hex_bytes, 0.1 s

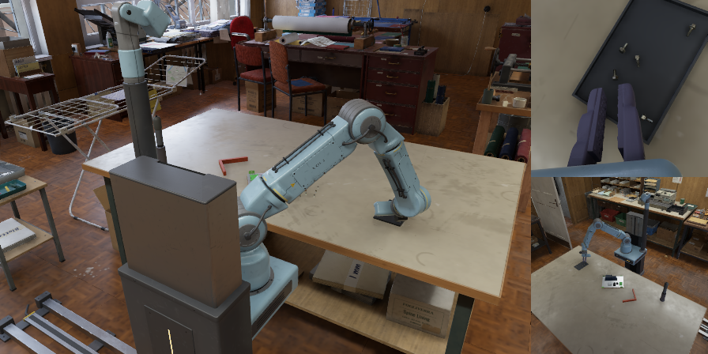R 413 747 1236, -4 64 77, 100 0 5, 13. Base. Camera 1543, -1 44 90, 100 2 0

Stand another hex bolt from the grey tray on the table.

80A7FF84080780680AD32800800800
